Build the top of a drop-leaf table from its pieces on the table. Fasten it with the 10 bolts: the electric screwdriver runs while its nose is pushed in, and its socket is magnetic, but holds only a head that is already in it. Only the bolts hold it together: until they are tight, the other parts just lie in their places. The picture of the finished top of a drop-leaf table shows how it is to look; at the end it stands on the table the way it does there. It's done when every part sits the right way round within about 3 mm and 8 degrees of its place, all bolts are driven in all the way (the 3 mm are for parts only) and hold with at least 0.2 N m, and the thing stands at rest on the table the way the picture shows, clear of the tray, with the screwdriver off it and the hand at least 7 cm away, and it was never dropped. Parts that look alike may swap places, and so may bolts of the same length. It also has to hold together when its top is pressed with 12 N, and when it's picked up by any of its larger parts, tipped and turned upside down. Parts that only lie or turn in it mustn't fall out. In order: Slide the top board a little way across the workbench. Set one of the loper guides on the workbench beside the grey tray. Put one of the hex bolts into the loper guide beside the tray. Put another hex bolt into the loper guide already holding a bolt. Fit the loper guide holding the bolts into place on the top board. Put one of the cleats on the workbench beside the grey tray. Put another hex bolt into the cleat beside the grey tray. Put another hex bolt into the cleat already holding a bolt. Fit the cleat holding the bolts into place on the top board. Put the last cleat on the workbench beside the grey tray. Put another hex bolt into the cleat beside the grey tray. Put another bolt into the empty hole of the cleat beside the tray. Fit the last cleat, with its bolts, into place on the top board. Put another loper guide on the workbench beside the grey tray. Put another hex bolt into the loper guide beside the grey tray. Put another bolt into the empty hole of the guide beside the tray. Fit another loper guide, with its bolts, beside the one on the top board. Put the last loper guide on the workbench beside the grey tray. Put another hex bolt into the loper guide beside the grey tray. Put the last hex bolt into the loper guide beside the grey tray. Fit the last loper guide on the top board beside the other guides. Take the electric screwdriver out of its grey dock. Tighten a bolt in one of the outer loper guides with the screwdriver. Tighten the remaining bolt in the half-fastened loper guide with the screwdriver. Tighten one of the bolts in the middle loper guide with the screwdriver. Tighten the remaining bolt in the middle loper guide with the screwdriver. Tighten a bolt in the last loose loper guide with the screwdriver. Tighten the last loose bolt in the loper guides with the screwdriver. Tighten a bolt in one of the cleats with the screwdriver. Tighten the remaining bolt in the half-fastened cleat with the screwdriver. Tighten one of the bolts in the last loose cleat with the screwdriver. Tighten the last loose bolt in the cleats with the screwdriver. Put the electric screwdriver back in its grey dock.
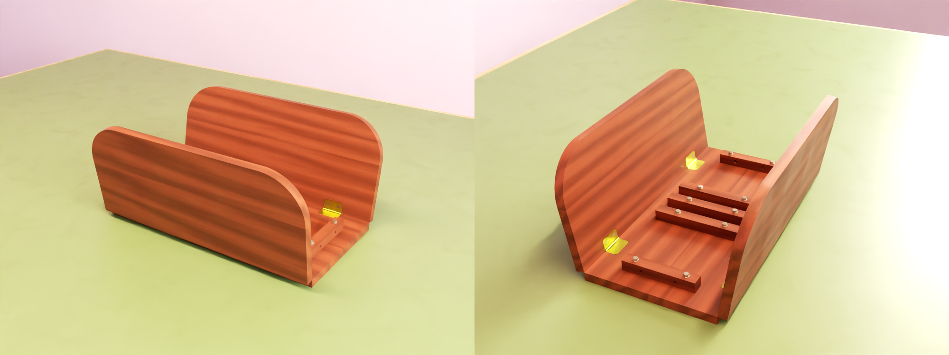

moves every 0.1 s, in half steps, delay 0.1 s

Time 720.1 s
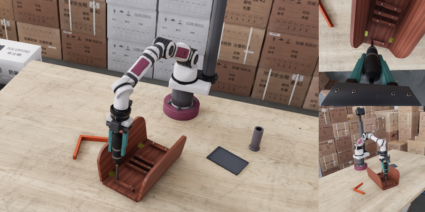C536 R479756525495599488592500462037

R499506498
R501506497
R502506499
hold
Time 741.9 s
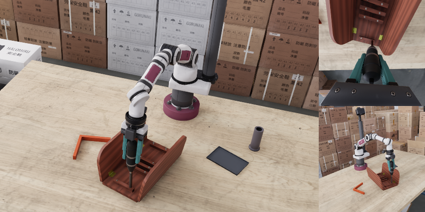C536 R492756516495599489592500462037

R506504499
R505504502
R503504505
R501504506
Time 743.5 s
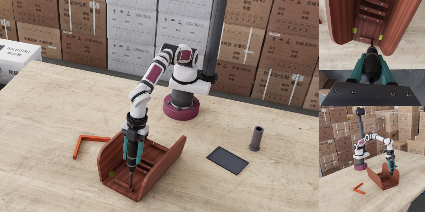C536 R493757516494599489592502462037

R498504505
R496504505
R494504501
R495504498
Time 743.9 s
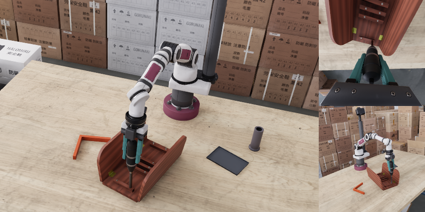C536 R492757517495599487593500462037

R498506496
R502506499
R504504500
hold
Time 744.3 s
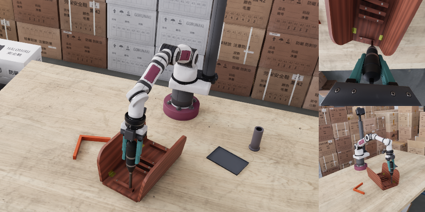C536 R492757517495599488592500462037

hold
hold
hold
hold
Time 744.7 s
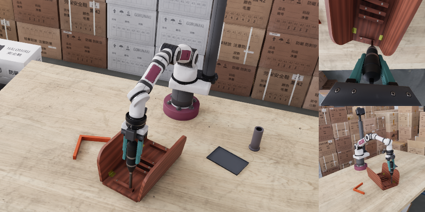C536 R492757517495599488592501462037

hold
hold
R500504500
R500506500
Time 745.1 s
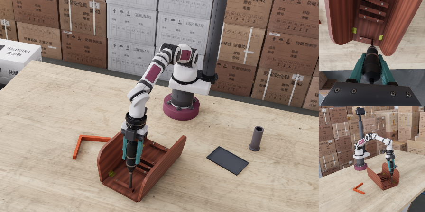C536 R492757517495599488592501462037

R500508500
hold
R500508500
hold
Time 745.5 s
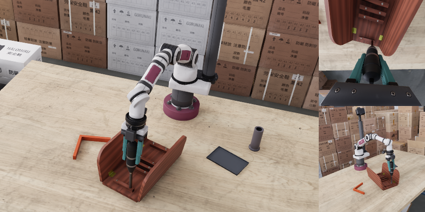C536 R492757517495599489593501462037

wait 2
R500508500
hold
R500506500
hold
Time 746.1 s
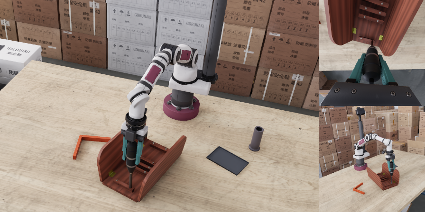C536 R492758517495599488592500462037

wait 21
R500492500
R500468500
R500460500
R500468500
R500486500
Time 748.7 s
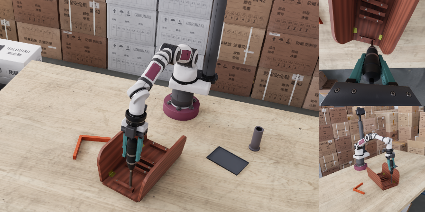C536 R492753517495599489592500462037

hold
hold
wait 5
R495496503
R485496510
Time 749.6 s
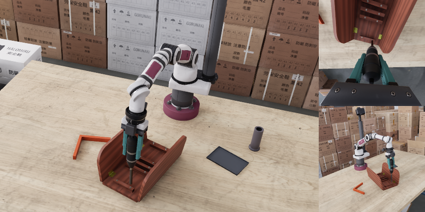C536 R492751517495599489592500462037

R475498516
R467500522
R461502525
R461504525
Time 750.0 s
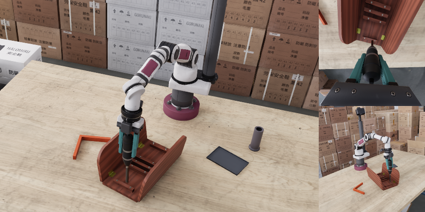C536 R488752519495599488592500462037

R467506522
R475508518
R483508511
R491506505
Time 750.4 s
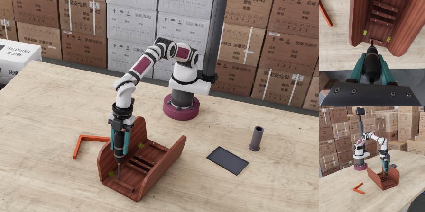C536 R481753524495599488592500462037

hold
R500500500
hold
hold
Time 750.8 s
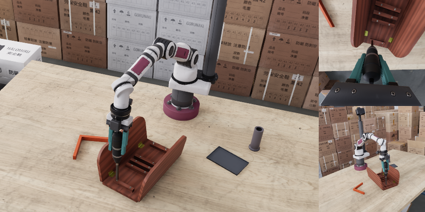C536 R479754524495599489592500462037

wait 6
R500500500
R500506500
R501510502
R501510502
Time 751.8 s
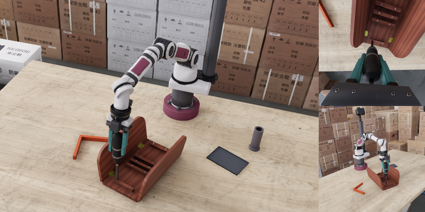C536 R479756524495599489592500462037

R500508500
R498512501
hold
hold
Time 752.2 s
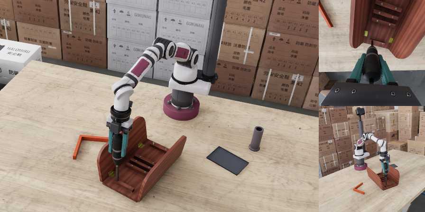C536 R479757524495599488593500462037

R501508502
hold
R500508500
hold
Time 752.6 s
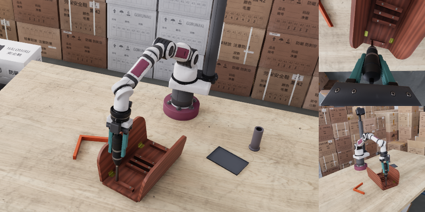C536 R479757525495599488593500463037

R500508500
R500508500
R500510500
hold
hold
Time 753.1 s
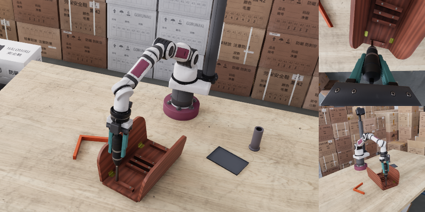C536 R479758525495599489593500462037

hold
hold
hold
hold
R500510500
hold
hold
R500508500
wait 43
R500496500
R501472502
R501462502
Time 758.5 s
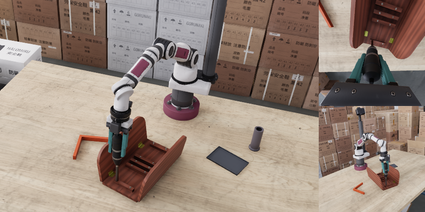C536 R479757525495599489592500462037

R500466500
hold
R500494500
hold
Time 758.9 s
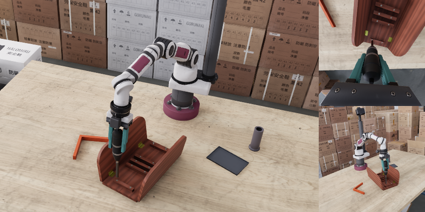C536 R479752525495599489592500462037

hold
R500498500
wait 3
R501498502
R511496512
R525496525
R537496535
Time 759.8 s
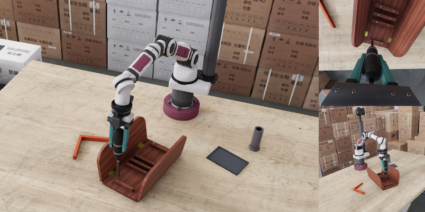C536 R481752526495599488592500462037

R543496543
R549496549
R553498553
R558498557
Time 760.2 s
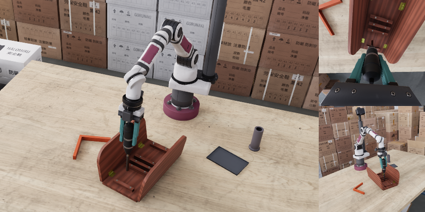C536 R490751535494599488592500462037

R562496560504500498500
R563496562
R564498561
R563500562
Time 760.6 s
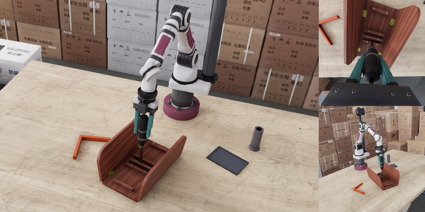C536 R502751547494599488592501462037

R563500562
R559498559
R554498555
R549500549
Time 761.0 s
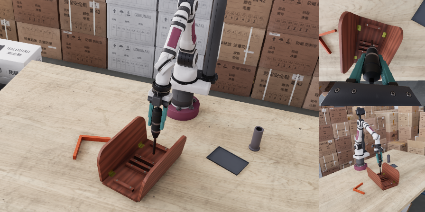C536 R515752560494599488592501462037

R546500543
R540500536
R531500529
R522502520
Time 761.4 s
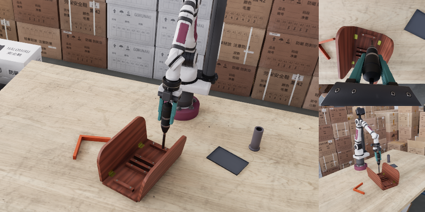C536 R523752568495599489592501462037

R514502513
R506502506
R501500502
R500500500
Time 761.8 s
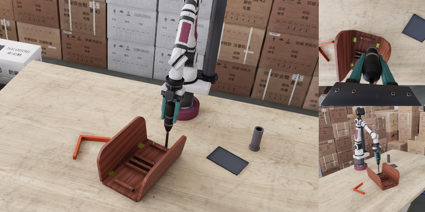C536 R526753571495599489592500462037

R500500500
hold
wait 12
R500500500
hold
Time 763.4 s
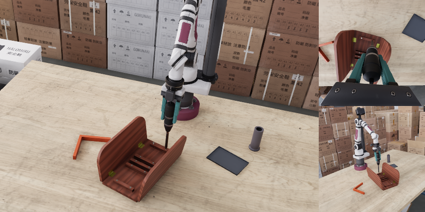C536 R526754571495599489592500462037

R500500500
R500500500
R500502500
hold
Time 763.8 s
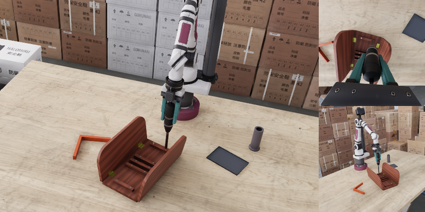C536 R526754571495599489592500462037

R501500502
hold
R500502500
hold
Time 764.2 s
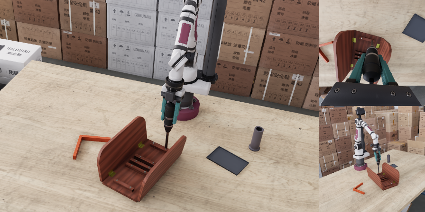C536 R526754571495599489592500462037

R498502501
R498504501
hold
hold
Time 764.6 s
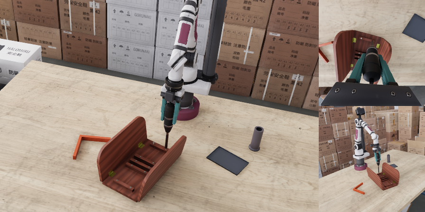C536 R526755571495599489592500462037

hold
hold
R500504500
hold
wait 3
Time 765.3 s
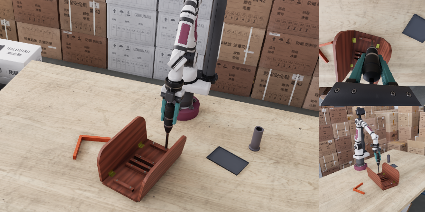C536 R526755571496599489592500462037

R498504501
hold
hold
hold
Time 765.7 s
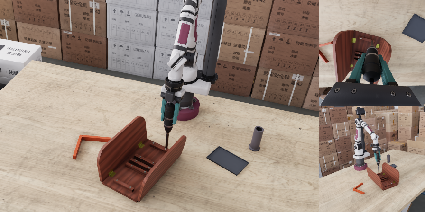C536 R526755571496599489592499462037

hold
hold
hold
hold
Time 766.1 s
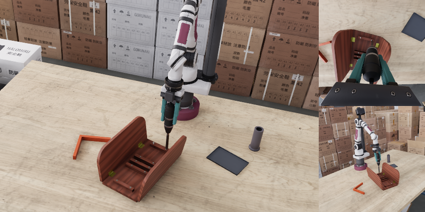C536 R526755571497599487592498462037

R500506500
hold
hold
R498502501
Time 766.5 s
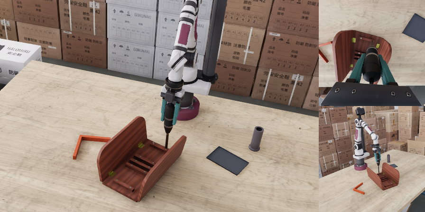C536 R526755571496599489592500462037

hold
R499504503
hold
hold
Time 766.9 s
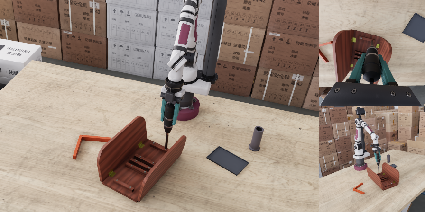C536 R526755571495599488592500462037

hold
R501504502
hold
hold
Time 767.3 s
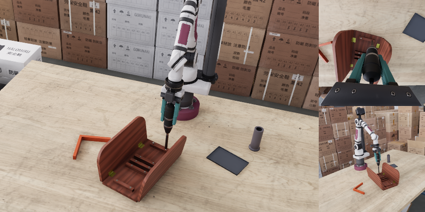C536 R526755571495599488592500462037

R498504501
hold
hold
R501504502
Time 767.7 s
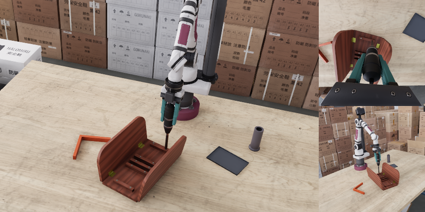C536 R526756571496599488592500462037

hold
hold
hold
hold
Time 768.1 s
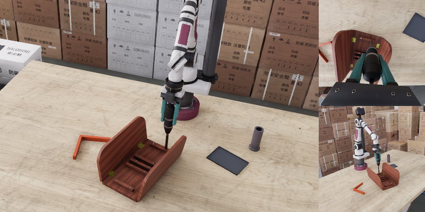C536 R526756571495599488592500462037

hold
hold
hold
hold
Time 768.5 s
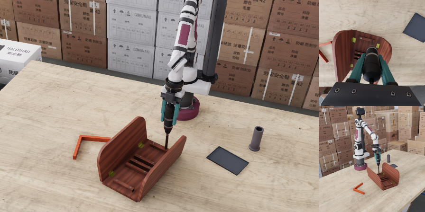C536 R526756571495599488592500462037

hold
hold
hold
hold
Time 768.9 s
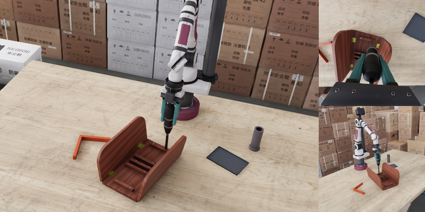C536 R526756571495599488592500462037

hold
R500502500
hold
hold
